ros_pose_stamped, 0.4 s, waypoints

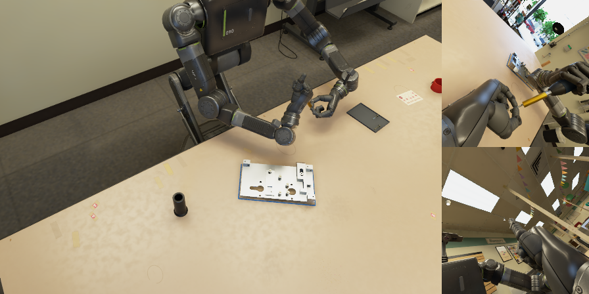R 374 44 257, -87 29 40, 48 64 60, 0, tips 67 94 79, 22 36 73, 5 31 69, -11 27 64, -28 39 74. L 416 123 82, -44 -89 -12, -87 39 29, 0, tips 17 -38 107, 19 -52 108, 7 -43 69, -10 -41 62, -21 -40 56. Base. Camera 1072 -720 1057, -54 35 -77, 54 84 0
right_pose: {position: {x: 0.3738, y: 0.0441, z: 0.2573}, orientation: {x: 0.106, y: -0.539, z: -0.412, w: 0.727}}
right_gripper: {position: 0.0000}
right_thumb: {thumb_x: 0.0667, thumb_y: 0.0942, thumb_z: 0.0794}
right_index: {index_x: 0.0219, index_y: 0.0359, index_z: 0.0734}
right_middle: {middle_x: 0.0048, middle_y: 0.0314, middle_z: 0.0690}
right_ring: {ring_x: -0.0112, ring_y: 0.0271, ring_z: 0.0639}
right_little: {little_x: -0.0275, little_y: 0.0392, little_z: 0.0739}
left_pose: {position: {x: 0.4163, y: 0.1235, z: 0.0823}, orientation: {x: 0.484, y: -0.569, z: 0.265, w: 0.610}}
left_gripper: {position: 0.0000}
left_thumb: {thumb_x: 0.0172, thumb_y: -0.0380, thumb_z: 0.1065}
left_index: {index_x: 0.0191, index_y: -0.0517, index_z: 0.1080}
left_middle: {middle_x: 0.0067, middle_y: -0.0433, middle_z: 0.0693}
left_ring: {ring_x: -0.0095, ring_y: -0.0412, ring_z: 0.0619}
left_little: {little_x: -0.0212, little_y: -0.0402, little_z: 0.0560}
base: {forward: 0.0000, left: 0.0000, turn_left: 0.000}

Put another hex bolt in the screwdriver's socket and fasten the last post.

right_pose: {position: {x: 0.3736, y: 0.0442, z: 0.2578}, orientation: {x: 0.108, y: -0.541, z: -0.412, w: 0.725}}
right_thumb: {thumb_x: 0.0643, thumb_y: 0.0956, thumb_z: 0.0800}
right_index: {index_x: 0.0222, index_y: 0.0361, index_z: 0.0686}
right_middle: {middle_x: 0.0049, middle_y: 0.0338, middle_z: 0.0625}
right_ring: {ring_x: -0.0115, ring_y: 0.0295, ring_z: 0.0588}
right_little: {little_x: -0.0276, little_y: 0.0393, little_z: 0.0710}
left_pose: {position: {x: 0.4151, y: 0.1191, z: 0.0854}, orientation: {x: 0.488, y: -0.578, z: 0.261, w: 0.600}}
left_thumb: {thumb_x: 0.0174, thumb_y: -0.0400, thumb_z: 0.1056}
left_index: {index_x: 0.0195, index_y: -0.0488, index_z: 0.1061}
left_middle: {middle_x: 0.0066, middle_y: -0.0434, middle_z: 0.0688}
left_ring: {ring_x: -0.0097, ring_y: -0.0411, ring_z: 0.0613}
left_little: {little_x: -0.0209, little_y: -0.0402, little_z: 0.0560}
